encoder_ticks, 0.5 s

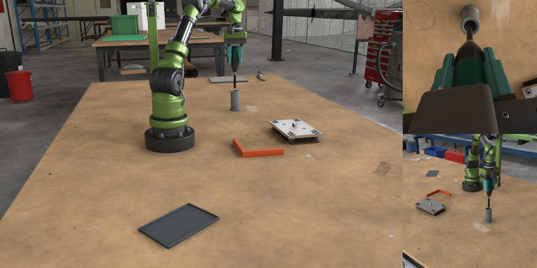R joints -53 34 -4 64 -28 98 -55, 319 394 981, 0 -1 -100, 96 -26 0, 34. Camera -70 -1216 1199, 14 94 -32, 99 -15 -2
1441,2440,2003,2776,1730,3168,1420,34

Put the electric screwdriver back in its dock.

1445,2446,2007,2811,1751,3112,1443,0
